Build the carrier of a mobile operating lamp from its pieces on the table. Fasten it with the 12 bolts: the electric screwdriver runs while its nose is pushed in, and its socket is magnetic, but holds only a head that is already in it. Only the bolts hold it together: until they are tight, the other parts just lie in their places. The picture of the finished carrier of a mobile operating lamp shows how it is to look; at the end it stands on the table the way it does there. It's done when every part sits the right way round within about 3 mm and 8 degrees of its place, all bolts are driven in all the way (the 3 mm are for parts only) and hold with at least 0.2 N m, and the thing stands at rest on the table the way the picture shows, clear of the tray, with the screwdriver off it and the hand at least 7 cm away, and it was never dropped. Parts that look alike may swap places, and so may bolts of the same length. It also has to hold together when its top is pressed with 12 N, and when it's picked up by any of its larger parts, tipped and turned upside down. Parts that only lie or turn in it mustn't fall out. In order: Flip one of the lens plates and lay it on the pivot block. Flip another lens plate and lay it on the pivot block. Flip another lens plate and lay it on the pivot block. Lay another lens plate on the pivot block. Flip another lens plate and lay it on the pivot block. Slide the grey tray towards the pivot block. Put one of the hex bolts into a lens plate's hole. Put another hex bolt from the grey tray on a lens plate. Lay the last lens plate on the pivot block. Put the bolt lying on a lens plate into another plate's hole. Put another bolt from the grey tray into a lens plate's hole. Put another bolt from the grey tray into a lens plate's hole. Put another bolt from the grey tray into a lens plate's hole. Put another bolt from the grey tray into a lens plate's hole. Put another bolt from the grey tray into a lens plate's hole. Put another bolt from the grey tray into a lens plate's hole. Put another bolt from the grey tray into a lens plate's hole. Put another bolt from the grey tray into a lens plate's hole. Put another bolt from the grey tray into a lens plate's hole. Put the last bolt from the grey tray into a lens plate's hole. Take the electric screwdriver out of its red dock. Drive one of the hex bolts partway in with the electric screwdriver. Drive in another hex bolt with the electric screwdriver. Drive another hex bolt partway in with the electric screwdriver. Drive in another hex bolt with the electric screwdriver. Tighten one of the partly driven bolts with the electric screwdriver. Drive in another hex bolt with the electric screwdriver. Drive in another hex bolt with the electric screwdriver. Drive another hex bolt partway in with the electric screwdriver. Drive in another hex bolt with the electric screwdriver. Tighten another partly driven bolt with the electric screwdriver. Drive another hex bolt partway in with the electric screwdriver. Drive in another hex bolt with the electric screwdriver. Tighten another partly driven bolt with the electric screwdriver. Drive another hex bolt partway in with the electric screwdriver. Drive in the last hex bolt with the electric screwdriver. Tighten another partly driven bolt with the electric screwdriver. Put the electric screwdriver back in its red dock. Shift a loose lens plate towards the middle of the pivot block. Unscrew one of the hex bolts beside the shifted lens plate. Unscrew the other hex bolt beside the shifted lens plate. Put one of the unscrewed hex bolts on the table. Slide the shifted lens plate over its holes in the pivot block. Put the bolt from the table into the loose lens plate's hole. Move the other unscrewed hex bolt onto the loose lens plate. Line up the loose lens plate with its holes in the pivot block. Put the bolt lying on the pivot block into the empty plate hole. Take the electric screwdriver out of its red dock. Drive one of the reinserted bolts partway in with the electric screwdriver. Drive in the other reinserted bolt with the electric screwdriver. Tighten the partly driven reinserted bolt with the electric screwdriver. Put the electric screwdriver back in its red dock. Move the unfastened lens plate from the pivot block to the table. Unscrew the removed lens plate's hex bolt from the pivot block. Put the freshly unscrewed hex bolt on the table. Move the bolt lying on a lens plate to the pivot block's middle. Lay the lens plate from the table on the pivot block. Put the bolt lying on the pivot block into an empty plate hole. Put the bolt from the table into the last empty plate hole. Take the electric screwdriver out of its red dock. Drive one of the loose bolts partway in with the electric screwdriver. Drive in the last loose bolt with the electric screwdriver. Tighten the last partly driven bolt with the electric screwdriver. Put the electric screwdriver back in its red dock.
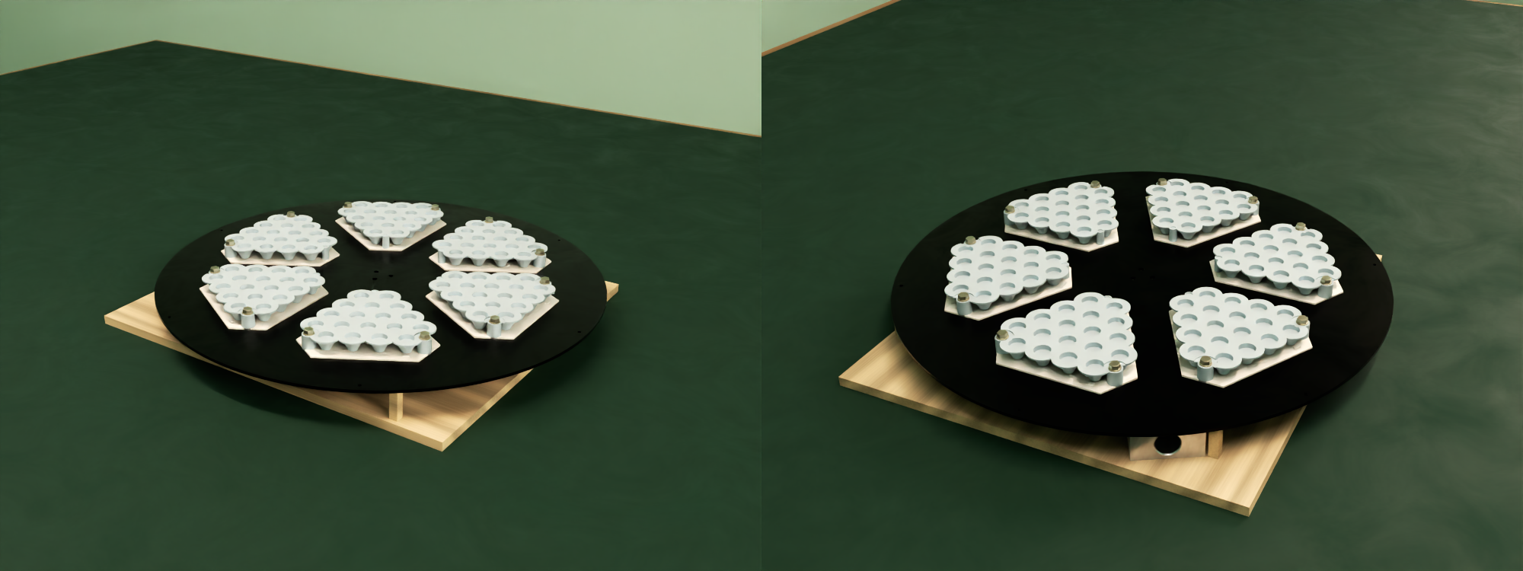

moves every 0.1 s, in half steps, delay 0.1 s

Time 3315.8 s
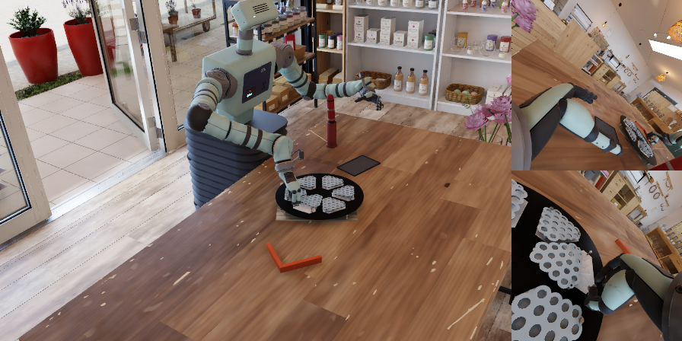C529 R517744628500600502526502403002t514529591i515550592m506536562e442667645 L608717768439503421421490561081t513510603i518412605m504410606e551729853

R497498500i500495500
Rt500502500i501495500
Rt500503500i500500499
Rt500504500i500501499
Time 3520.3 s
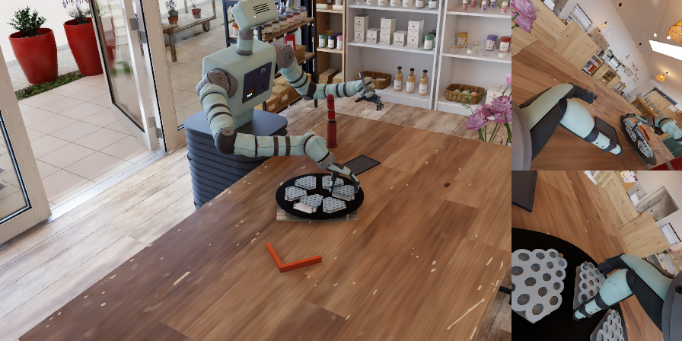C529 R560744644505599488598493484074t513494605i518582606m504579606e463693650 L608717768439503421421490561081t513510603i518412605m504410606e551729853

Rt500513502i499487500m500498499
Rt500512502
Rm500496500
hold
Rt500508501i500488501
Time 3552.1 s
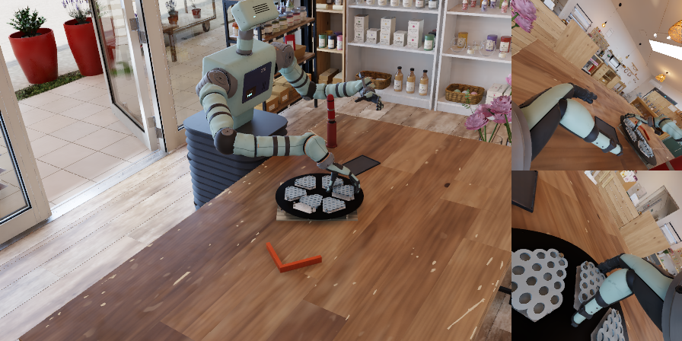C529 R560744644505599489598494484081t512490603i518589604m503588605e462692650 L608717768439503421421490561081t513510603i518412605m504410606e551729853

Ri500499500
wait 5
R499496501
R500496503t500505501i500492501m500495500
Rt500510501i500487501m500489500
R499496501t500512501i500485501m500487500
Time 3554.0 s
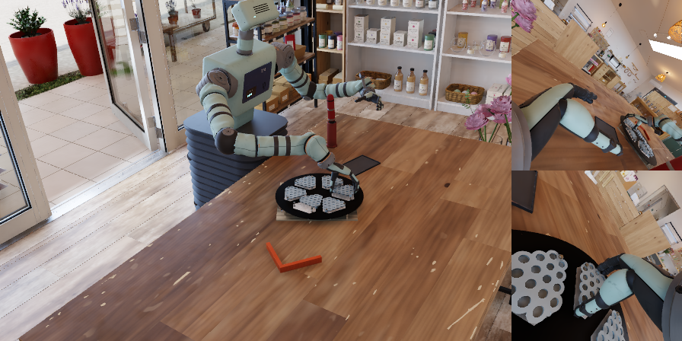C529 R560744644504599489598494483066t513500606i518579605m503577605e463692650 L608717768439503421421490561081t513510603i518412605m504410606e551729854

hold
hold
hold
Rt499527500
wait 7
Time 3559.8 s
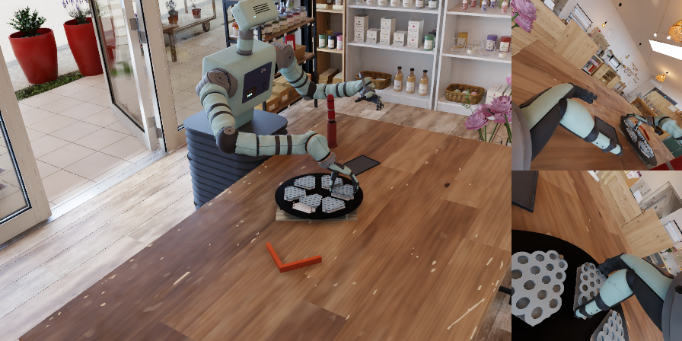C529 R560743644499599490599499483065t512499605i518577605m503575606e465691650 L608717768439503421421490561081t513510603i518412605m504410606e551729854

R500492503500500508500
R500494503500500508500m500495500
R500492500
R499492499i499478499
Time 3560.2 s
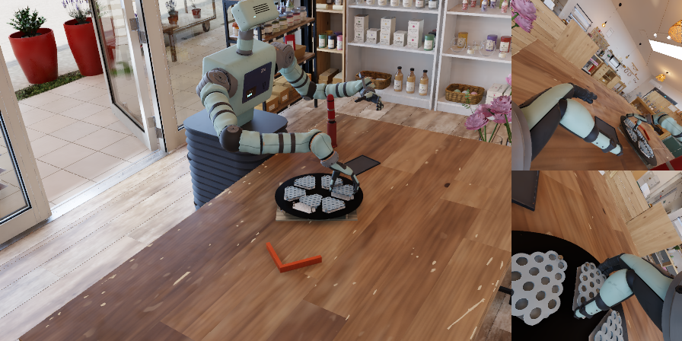C529 R560743644494599490598504483064t512498605i518576605m503574606e467690651 L608717768439503421421490561081t513510603i518412605m504410606e551729853

Rm500496499
hold
hold
hold
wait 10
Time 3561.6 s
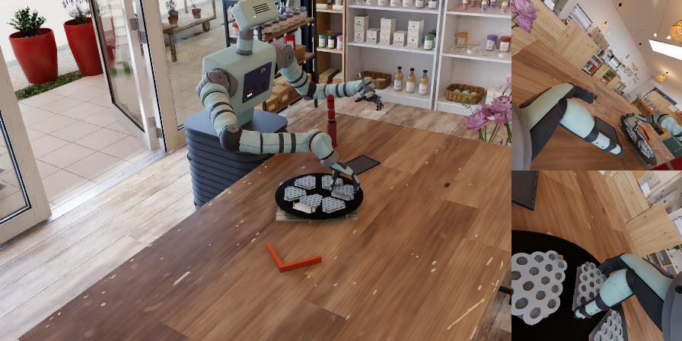C529 R560743644494599490598504483064t512498605i518576605m503573605e468690651 L608717768439503421421490561081t513510603i518412605m504410606e551729854

Rt499526501
Ri500478499
hold
Rm500497500
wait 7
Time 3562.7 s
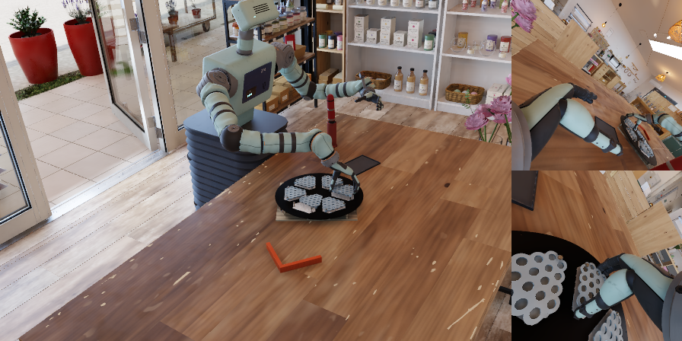C529 R560743644494599490598505483065t512498605i518576605m503574606e468690651 L608717768439503421421490561081t513510603i518412605m504410606e551729854

hold
hold
hold
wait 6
Rt500526501
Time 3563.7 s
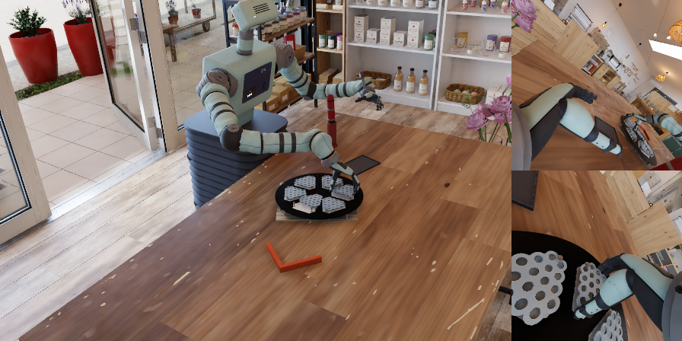C529 R560743644494599490598505483065t512498605i518576605m503574606e468690651 L608717768439503421421490561081t513510603i518412605m504410606e551729854

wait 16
Rt501527501
hold
hold
hold
hold
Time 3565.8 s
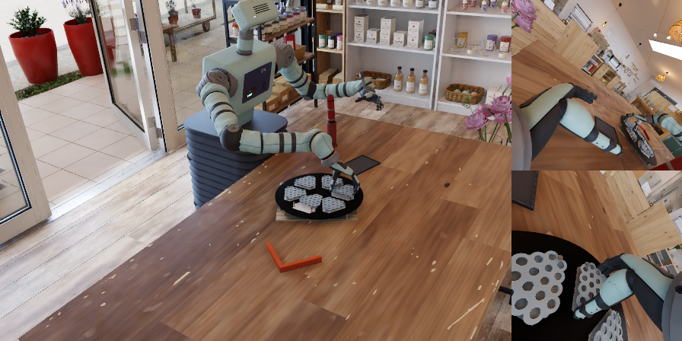C529 R560743644494599490598505483064t513498605i518576605m503574606e468690651 L608717768439503421421490561081t513510603i518412605m504410606e551729854

hold
hold
hold
hold
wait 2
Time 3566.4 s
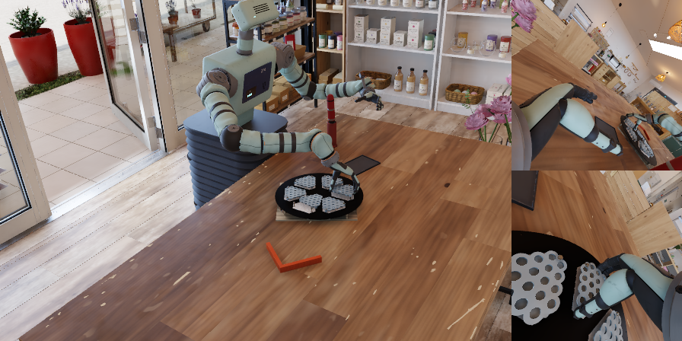C529 R560743644494599490598505483064t513498605i518576605m503574606e468690651 L608717768439503421421490561081t513510603i518412605m504410606e551729854

R496496501499498496500
R496498501499498493500
R496498501500498492500
R496496501500498492500
hold
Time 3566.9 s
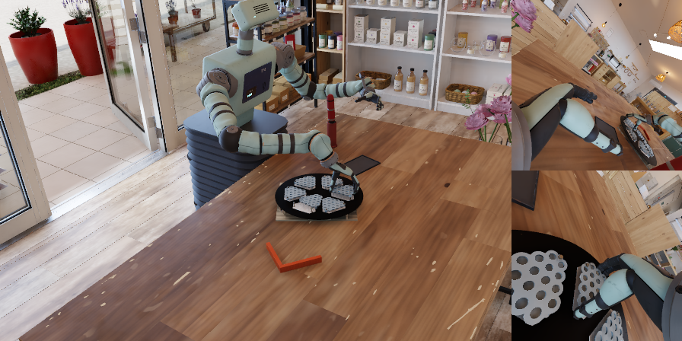C529 R560744644497599490599501483065t513498605i518576605m503574606e466691650 L608717768439503421421490561081t513510603i518412605m504410606e551729854

R496496501500500494500i499477499
hold
hold
Rt500526501
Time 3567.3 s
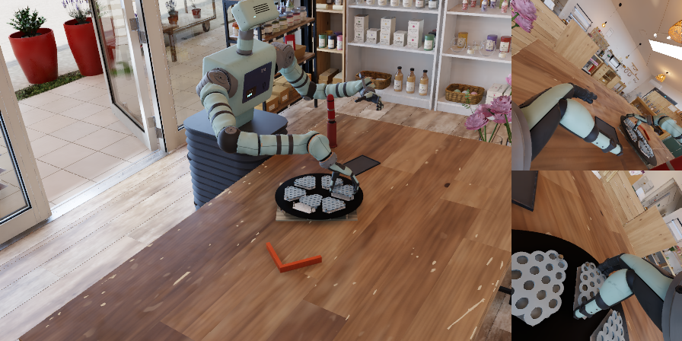C529 R560744644499599490599499483065t513498605i518577605m503574606e465692650 L608717768439503421421490561081t513510603i518412605m504410606e551729854

hold
hold
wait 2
Rt500524501i499479499
Rt500511501i500490500m500499500
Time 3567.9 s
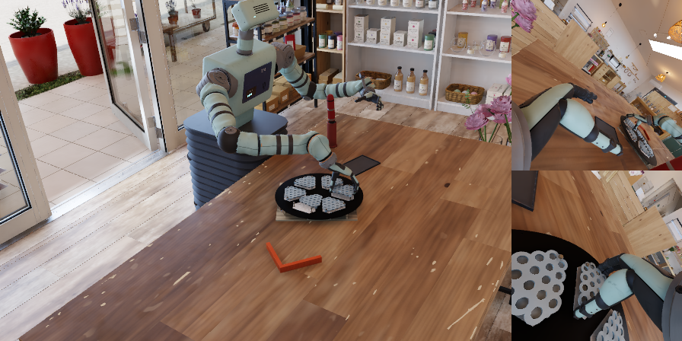C529 R560744644499599490599499483065t513498605i518577605m503574606e465692650 L608717768439503421421490561081t513510603i518412605m504410606e551729854

Rt500499500i500500501m500501500
Ri500501500
Rt500499500i500501500m500502500
R499496501t500499500i500501500m500502500
Rt500498500i500502501m500503500
Rt500496499i500508499m500513499
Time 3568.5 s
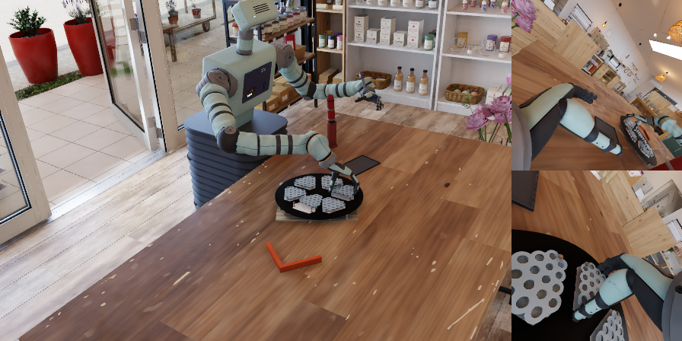C529 R560744644500599490599499483072t513494605i518581605m503577606e465692650 L608717768439503421421490561081t513510603i518412605m504410606e551729853

Rt500495499m500514499
Rm500509499
Rm500502500
hold
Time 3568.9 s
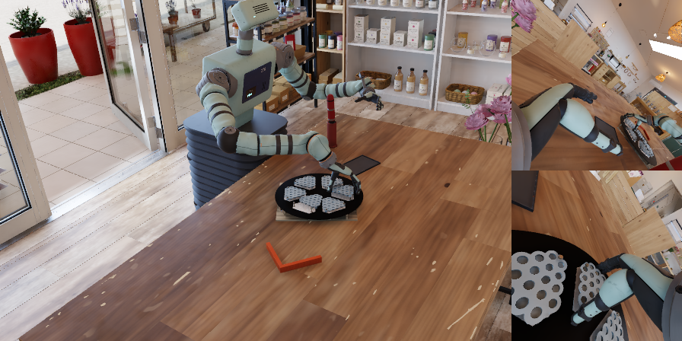C529 R560744644500599490599498483081t513490603i518588604m503590605e465692650 L608717768439503421421490561081t513510603i518412605m504410606e551729853

Rt500501500
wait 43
R499494501
R499488501
R497484500
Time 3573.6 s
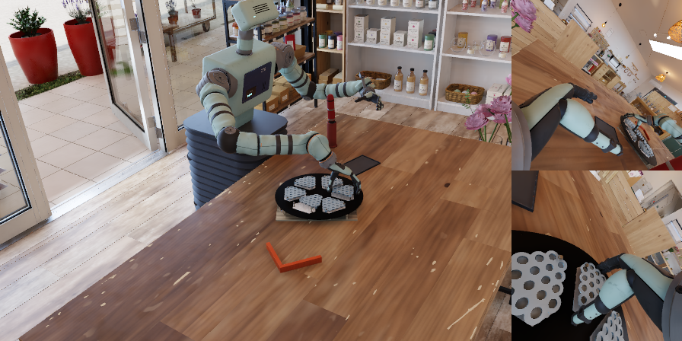C529 R560743644500599490599498483081t513491603i518588604m503589605e465691650 L608717768439503421421490561081t513510603i518412605m504410606e551729853

R496478499503498500500
R496472499506496500500
R497468497509496497500
R497464497511494497500
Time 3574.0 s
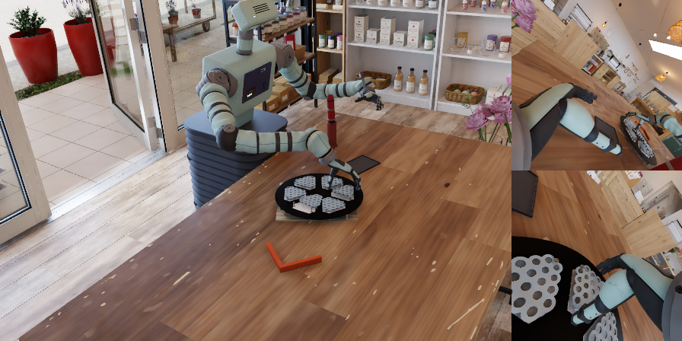C529 R560739644500600492599499485081t513491603i518588604m503589605e464689649 L608717768439503421421490561081t513510603i518412605m504410606e551729853

R487464501513494499500
R473468504508496500500
R458472505504498499500
R446474505
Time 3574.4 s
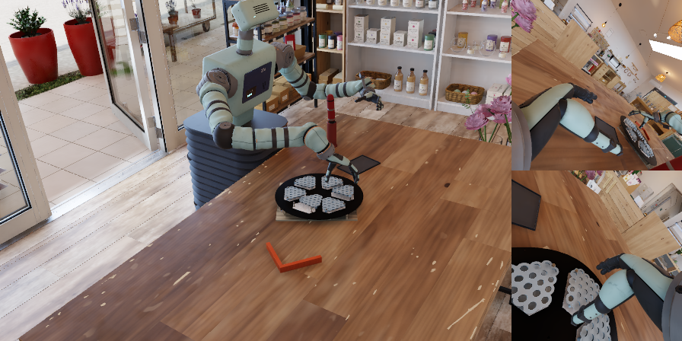C529 R556732644502600500599498489081t513491603i518588604m503589605e458685647 L608717768439503421421490561081t513510603i518412605m504410606e551729853

R445476506
R450476509
R462480507
R473488504
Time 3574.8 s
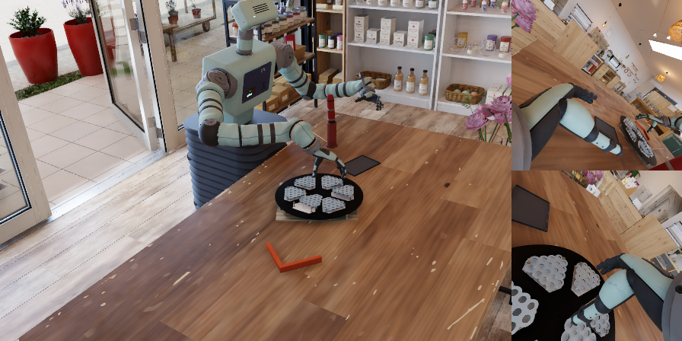C529 R545727645502600500599498489081t513491603i518588604m503589605e448681646 L607717768439503421421490561081t513510603i518412605m504410606e551729853

R483492503
hold
hold
hold
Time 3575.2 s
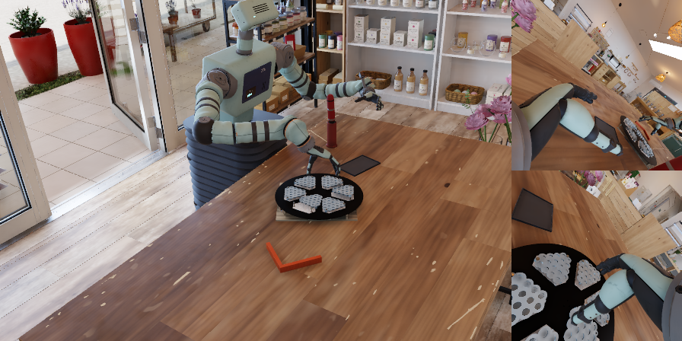C529 R542726646502600500599498489081t513491603i518588604m503589605e446680646 L608717768439503421421490561081t513510603i518412605m504410606e551729853

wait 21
Rt501501501i499500500
Rt519512502i500508497m500504499
Rt543536496i502515492m500512497
Rt549561480i504526482m500525493
Rt528575464i504525479m500532485
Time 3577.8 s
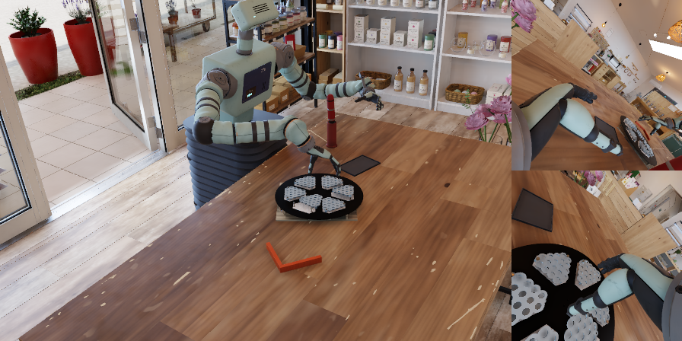C529 R542726646502600500599498489076t542509604i519598600m503596604e446680646 L608717768439503421421490561081t513510603i518412605m504410606e551729853

Rt496566463m501523487
Ri501509490m501515487
Rt484519489i501504495
Rt493507495m500504496
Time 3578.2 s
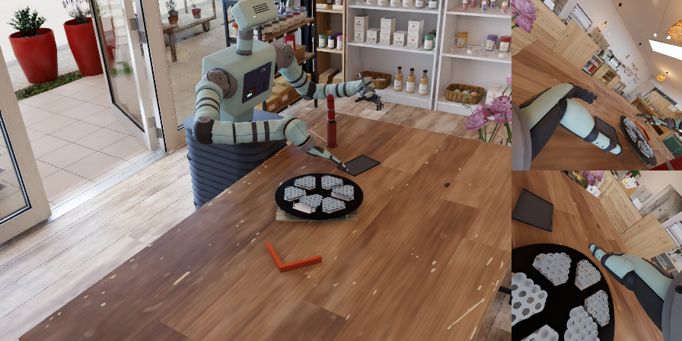C529 R542726646502600500599498489027t553582566i522618585m504625589e446680646 L608717768439503421421490561081t513510603i518412605m504410606e551729853

Rt495504498
Rm500501499
hold
hold
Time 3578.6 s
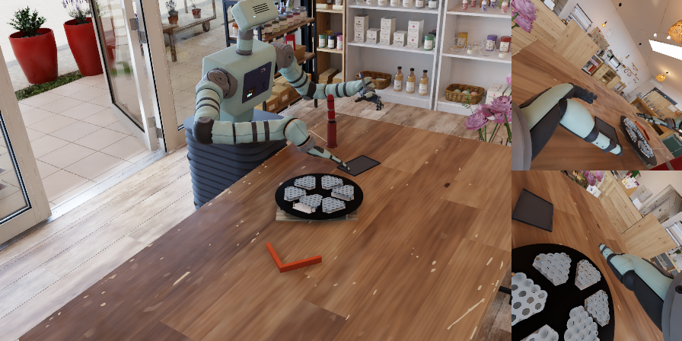C529 R542726646502600500599498489023t547587563i522618585m504628586e446680646 L608717768439503421421490561081t513510603i518412605m504410606e551729853

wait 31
L499494501
L503486500
L508474500
L513462499
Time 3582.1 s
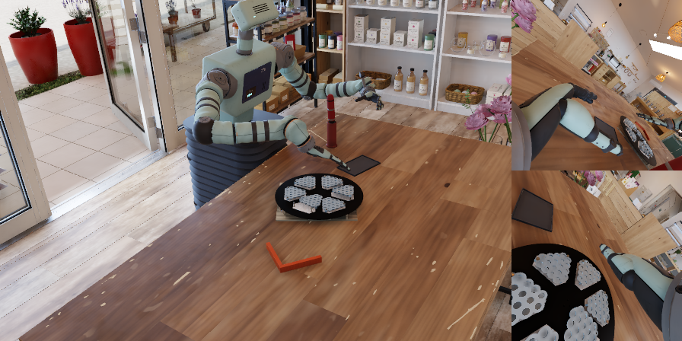C529 R542726646502600500599498489023t547587563i522618585m504628585e446680646 L608716768439503421421490561081t513510603i518412605m504410606e553727854

L516452496
L516446493501500499500
L510448493506500494500t500491502i500504501m500504500
L503456492511502486500t500486502i500510501m500510500
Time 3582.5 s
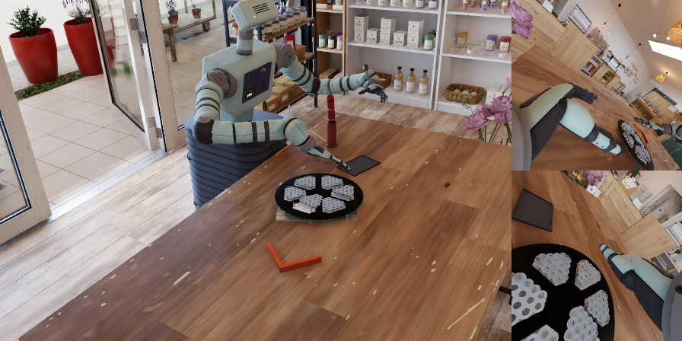C529 R542726646502600500599498489023t547587563i522618585m504628585e446680646 L612706767438505421421490561081t513510603i518412605m504410606e560722855

L494464489517504480500t500484501i500512501m500511500
L489470486523504478500i500508499m500511500
L486472486524504476500t500491499i500507499m500511500
L486474486523506475500t500490500i500509500m500512500
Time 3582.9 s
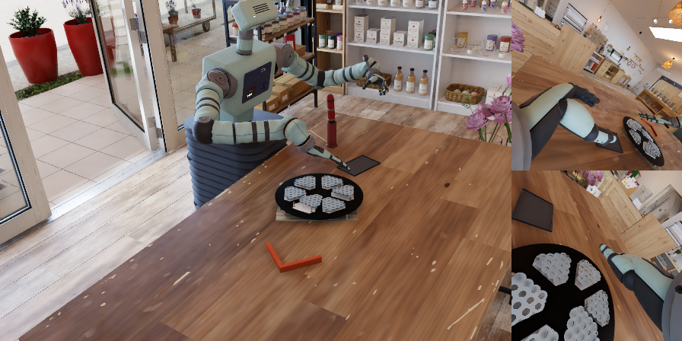C529 R542726646502600500599498489023t547587563i522618585m504628585e446680646 L611699764439526425422493562057t513494605i518425606m504423606e567712858

L486476483524506473500t500487500i500511500m500512500
L486476480526504475500t500488500i500511500m500512500e535452496
L486476480526504475500t500490500i500512500m500513500
L485474481526506475500t500490500i500513500m500513500
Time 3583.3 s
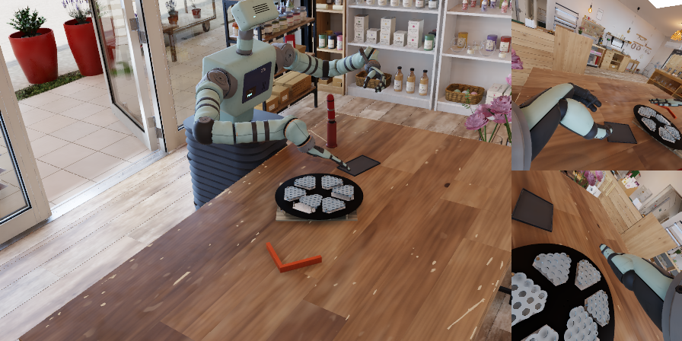C529 R542726646502600500599498489023t547587563i522618585m504628585e446680646 L609695760443551435423496564031t513481605i518437606m504438606e574701858

L483474483526506475500t500496499i500505499m500502499
L483474483523504475500t501482494i499513496m500506497
L485476481523504475500t503470486i499520491m500511495
L485476481526506475500t504466481i499524489m500514494
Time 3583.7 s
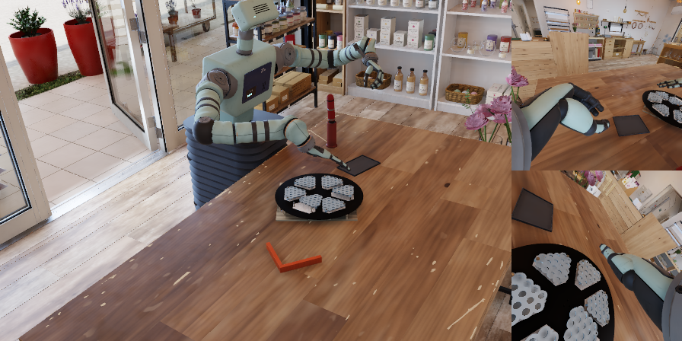C529 R542726646502600500599498489023t547587563i522618585m504628585e446680646 L606690756453572449425498566007t513468602i517450604m504446604e581688856

L485476481526506475500t504477486i499516492m500510496
L483478480524504473500t504483490e527460465
L483478480523504475500t504486493i499514494m500504500
L485478481523506475500t500516507i499493503m500495504
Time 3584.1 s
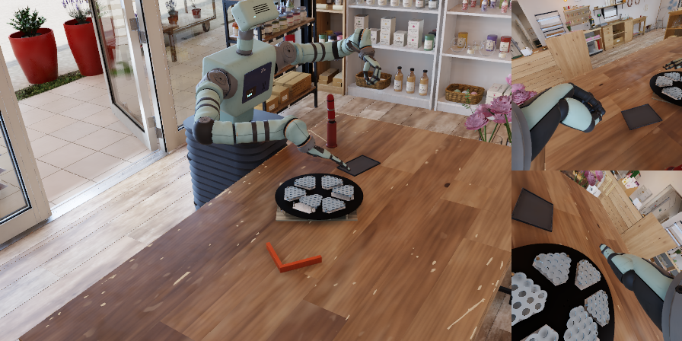C529 R542726646502600500599498489023t547587563i522618585m504628585e446680646 L603686752468589467427499569000t512456598i519457602m503455601e587677849

L485480481526506475500
L485480481526504475500i501495502
L485478481523504475500i501498501
L483478483521506476500
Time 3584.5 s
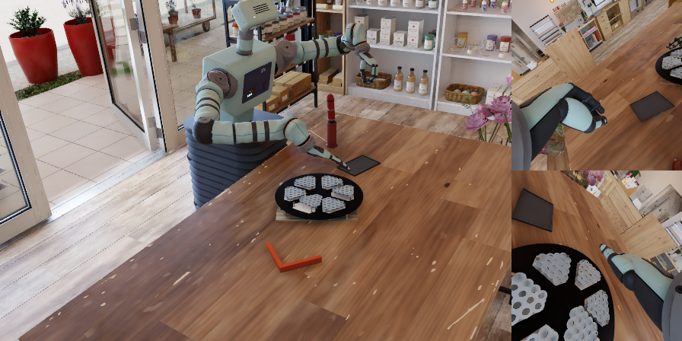C529 R542726646502600500599498489023t547587563i522618585m504628585e446680646 L601682748485598486430499571008t512470604i517449605m503450605e592669838

L485480484521504479500
L489484489516502485500
L492490494509502489500
hold
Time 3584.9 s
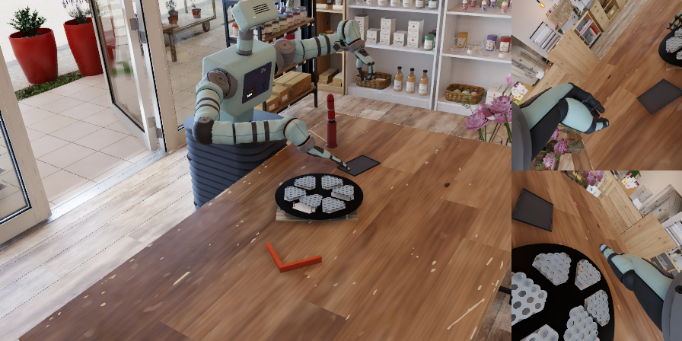C529 R542726646502600500599498489023t547587563i522618585m504628585e446680646 L599678744499600500431499573010t513472605i518449605m503450605e594663831

L499496501
hold
hold
hold
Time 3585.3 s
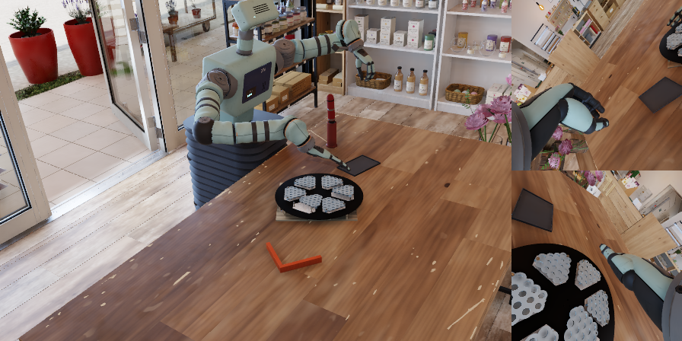C529 R542726646502600500599498489023t547587563i522618585m504628585e446680646 L599678744500600501432499573010t513472605i518449605m503450605e594663830

hold
B500495500
B500485500
B500475500
B500465500
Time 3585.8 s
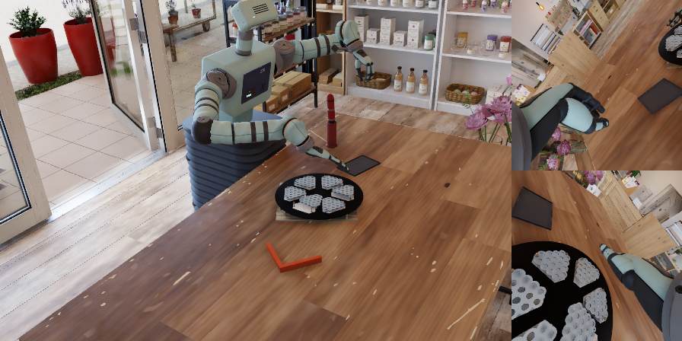C529 R539725642502600500599498489023t547587563i522618585m504628585e442680641 L596679741500600501432500573010t513472605i518449605m503450605e590663825

B500456500
B500449500
B500443500
B500439500
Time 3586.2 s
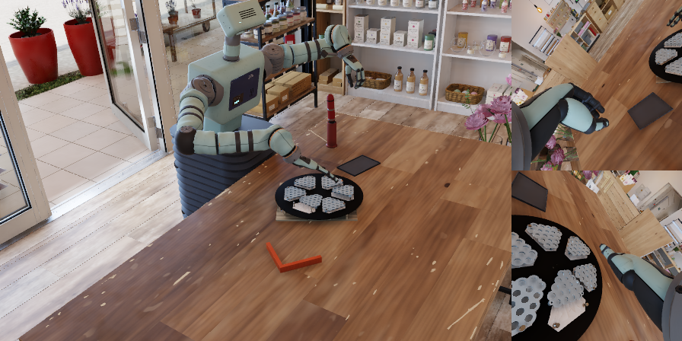C529 R525726623502600500599498489023t547587563i522618585m504628585e429680623 L582678722500600501432499573010t513472605i518449605m503450605e577663808

B500436500
B500434500
B500435500
B500437500
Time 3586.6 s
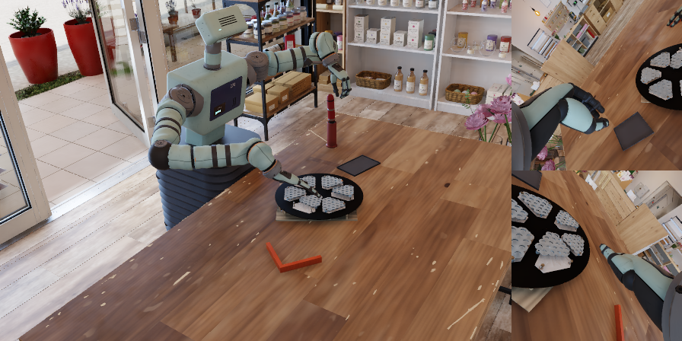C529 R508726600502600500599498489023t547587563i522618585m504628585e411680600 L564678699500600501432499573010t513472605i518449605m503450605e559663785

B500441500
B500446500
B500454500
B500462500
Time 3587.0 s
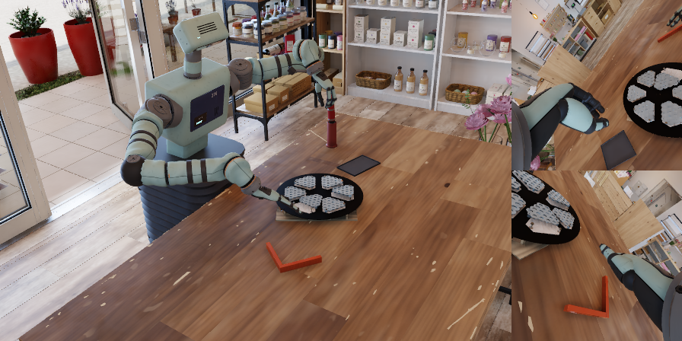C529 R493726581502600501599498489023t547587563i522618585m504628585e397680581 L549678679500600501432499573010t513472605i518449605m503450605e545663766

B500471500
B500481500
B500492500
hold
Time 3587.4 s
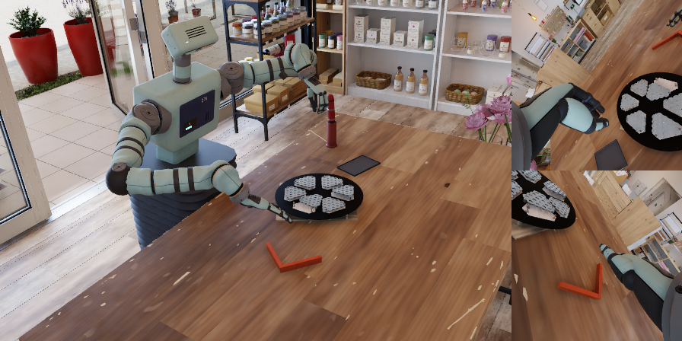C529 R487726573502600501599498489023t547587563i522618585m504628585e391680574 L543678672500600501432499573010t513472605i518449605m503450605e539663759

hold
hold
hold
hold
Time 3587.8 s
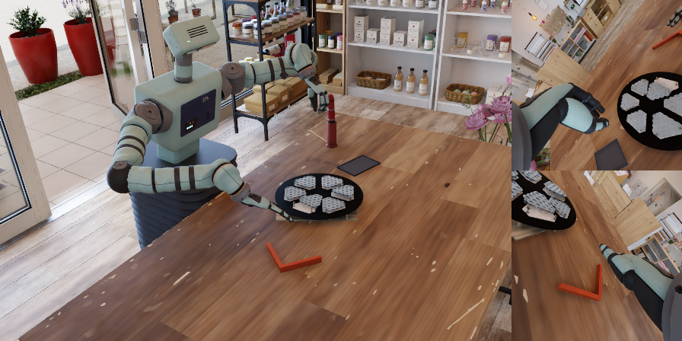C529 R488726574502600500599498489023t547587563i522618585m504628585e391680574 L544678673500600501432499573010t513472605i518449605m503450605e539663759

hold
hold
hold
hold
